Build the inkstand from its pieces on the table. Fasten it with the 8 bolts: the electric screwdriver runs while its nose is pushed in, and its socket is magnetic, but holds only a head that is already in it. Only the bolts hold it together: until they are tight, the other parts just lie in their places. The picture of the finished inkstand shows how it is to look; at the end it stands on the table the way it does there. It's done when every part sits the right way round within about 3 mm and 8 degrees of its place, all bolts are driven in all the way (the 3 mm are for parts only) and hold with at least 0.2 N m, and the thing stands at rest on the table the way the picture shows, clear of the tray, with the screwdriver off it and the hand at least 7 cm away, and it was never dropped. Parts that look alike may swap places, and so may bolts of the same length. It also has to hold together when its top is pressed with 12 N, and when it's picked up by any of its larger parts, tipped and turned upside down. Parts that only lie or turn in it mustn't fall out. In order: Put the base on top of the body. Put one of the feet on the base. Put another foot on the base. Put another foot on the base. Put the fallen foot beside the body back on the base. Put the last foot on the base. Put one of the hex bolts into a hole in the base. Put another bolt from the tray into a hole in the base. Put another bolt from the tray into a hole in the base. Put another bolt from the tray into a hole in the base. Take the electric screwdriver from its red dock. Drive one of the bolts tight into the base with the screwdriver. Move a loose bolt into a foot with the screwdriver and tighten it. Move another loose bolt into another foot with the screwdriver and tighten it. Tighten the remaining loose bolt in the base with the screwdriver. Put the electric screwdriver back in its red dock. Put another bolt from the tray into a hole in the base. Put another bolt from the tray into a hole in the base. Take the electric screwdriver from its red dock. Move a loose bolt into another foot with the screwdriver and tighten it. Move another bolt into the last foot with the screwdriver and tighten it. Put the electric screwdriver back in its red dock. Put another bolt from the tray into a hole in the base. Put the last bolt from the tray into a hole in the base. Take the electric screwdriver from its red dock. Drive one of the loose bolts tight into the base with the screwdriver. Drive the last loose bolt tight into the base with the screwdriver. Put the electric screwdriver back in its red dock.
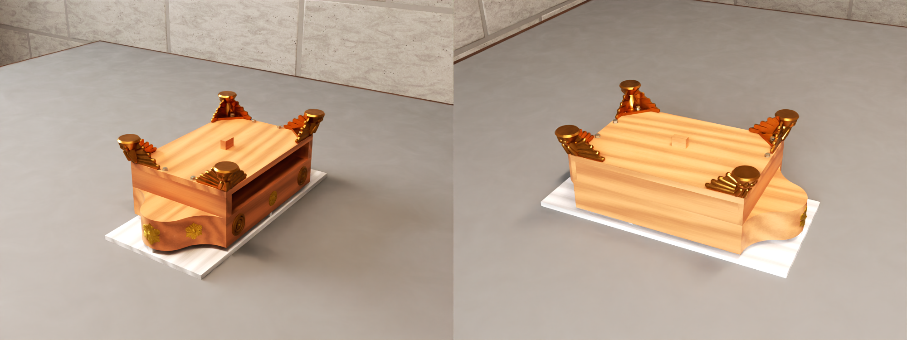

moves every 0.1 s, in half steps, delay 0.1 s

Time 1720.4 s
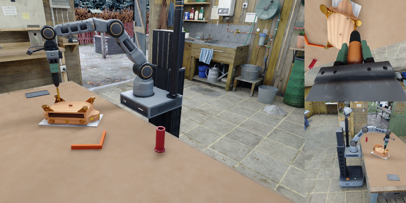C523 R369572520500600501450499587034e444517557

R500510500
hold
hold
hold
hold
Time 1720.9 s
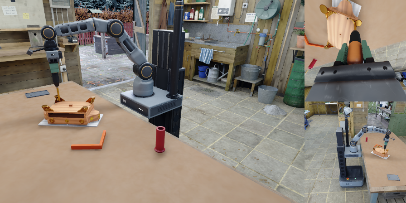C523 R369572520500600501450499587034e444516557

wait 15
R498506499500498500500
R498502499500494500500
R500498500500492500500
R500494500500494500500
R500492500
R500488500
